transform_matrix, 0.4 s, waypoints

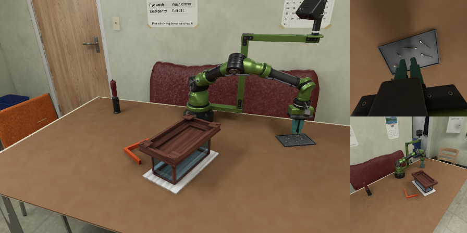R 83 488 54, -2 -1 -100, -33 94 0, 12. Camera 1206 332 625, -84 -33 -43, -35 94 -3
matrix: -0.944 -0.329 -0.018 0.083 -0.329 0.944 -0.009 0.488 0.020 -0.003 -1.000 0.054; gripper: 0.012

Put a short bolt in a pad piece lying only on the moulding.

matrix: -0.953 -0.304 -0.019 0.083 -0.304 0.953 -0.016 0.492 0.023 -0.010 -1.000 0.014
